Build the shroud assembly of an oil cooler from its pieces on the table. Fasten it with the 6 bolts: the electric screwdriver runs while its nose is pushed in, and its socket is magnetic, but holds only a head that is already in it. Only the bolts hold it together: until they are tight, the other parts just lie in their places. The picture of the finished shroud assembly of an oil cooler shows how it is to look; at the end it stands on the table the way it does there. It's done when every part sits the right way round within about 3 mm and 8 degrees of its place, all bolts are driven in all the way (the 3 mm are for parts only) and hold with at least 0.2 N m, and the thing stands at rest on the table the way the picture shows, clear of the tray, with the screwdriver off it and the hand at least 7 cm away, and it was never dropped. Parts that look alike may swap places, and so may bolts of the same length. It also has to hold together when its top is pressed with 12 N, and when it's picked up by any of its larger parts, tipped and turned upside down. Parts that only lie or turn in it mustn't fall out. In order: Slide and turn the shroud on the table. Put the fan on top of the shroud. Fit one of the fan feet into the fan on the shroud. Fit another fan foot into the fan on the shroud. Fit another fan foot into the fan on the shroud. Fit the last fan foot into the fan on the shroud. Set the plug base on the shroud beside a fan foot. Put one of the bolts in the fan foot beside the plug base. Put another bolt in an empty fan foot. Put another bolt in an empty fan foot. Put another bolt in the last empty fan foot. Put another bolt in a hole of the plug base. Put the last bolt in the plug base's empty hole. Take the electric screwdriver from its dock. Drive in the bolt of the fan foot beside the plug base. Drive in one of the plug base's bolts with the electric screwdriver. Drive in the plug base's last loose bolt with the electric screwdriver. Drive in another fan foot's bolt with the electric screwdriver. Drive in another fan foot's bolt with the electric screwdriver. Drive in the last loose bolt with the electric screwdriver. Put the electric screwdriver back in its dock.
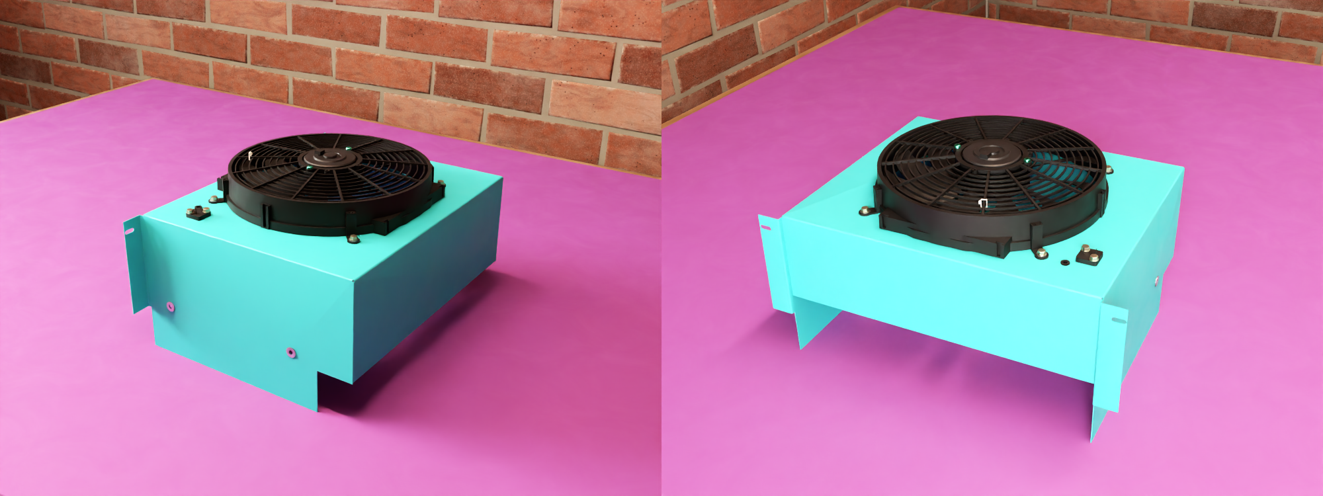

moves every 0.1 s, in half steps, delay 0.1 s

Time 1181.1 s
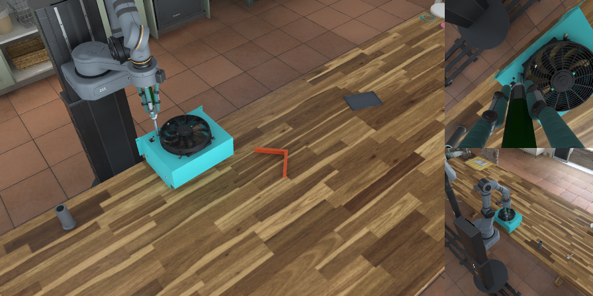C546 R423736527500600499578500563028e402627569

hold
hold
hold
hold
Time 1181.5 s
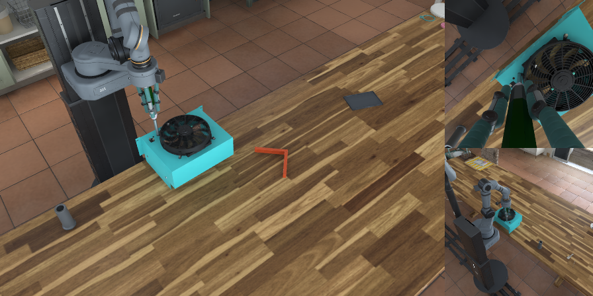C546 R423736527500600499578500563028e402627570

R500506500
hold
hold
hold
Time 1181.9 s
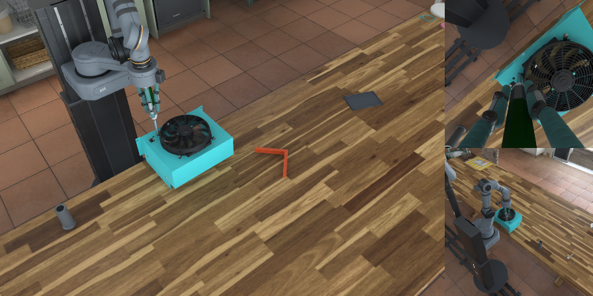C546 R423736527500600499578500563028e402627569

hold
hold
hold
hold
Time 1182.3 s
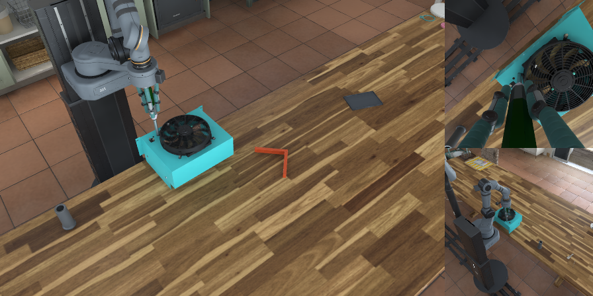C546 R423736527500600499578500563028e402627569

hold
hold
R500506500
hold
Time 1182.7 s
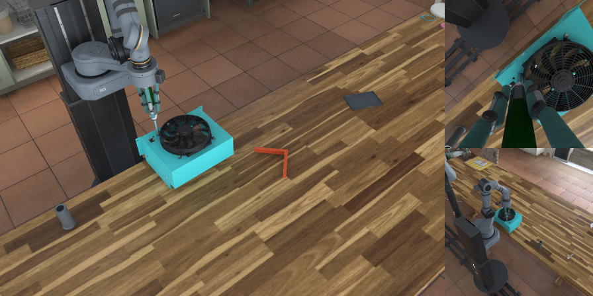C546 R423736527500600499578500563028e402627569

hold
hold
hold
hold
